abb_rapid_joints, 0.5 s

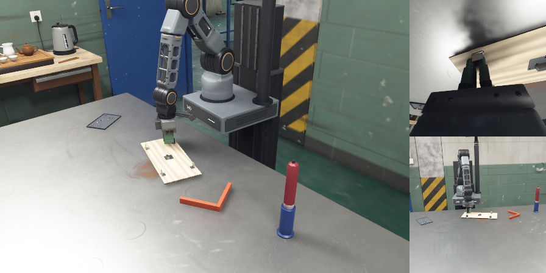R joints -13 31 135 0 14 34, 359 72 787, -1 0 -100, 34 94 -1, 10. Torso joints 480. Base. Camera 964 1217 1477, -50 -73 -47, -82 57 -2
MoveAbsJ [-13.5,31.4,134.8,-0.1,14.2,33.7], vmax, fine, tool0;
g_MoveTo 9.6;
Set_torso [480.1];
Set_base [0.0,0.0,0.0];

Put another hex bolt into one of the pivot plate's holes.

MoveAbsJ [-13.5,27.5,135.5,0.0,17.2,33.7], vmax, fine, tool0;
g_MoveTo 9.8;
